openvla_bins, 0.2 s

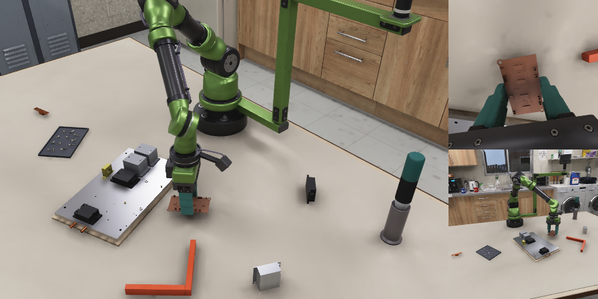R -83 122 1046, 1 81 59, -9 59 -81, 50. Camera 757, 0 -81 -59

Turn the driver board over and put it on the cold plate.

123 124 128 128 149 146 120
